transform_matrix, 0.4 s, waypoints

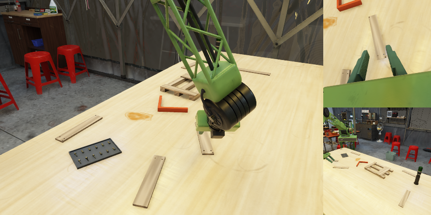R 945 -61 84, 16 67 -73, 97 -24 -1, 45. Base. Camera 644 -669 506, 21 87 -45, 97 -23 0
matrix: 0.178 0.971 0.160 0.945 0.707 -0.240 0.666 -0.061 0.685 -0.005 -0.729 0.084; gripper: 0.045
base: 0.000 0.000 0.000

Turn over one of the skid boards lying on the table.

matrix: 0.172 0.973 0.155 0.946 0.709 -0.231 0.667 -0.062 0.684 -0.005 -0.729 0.005
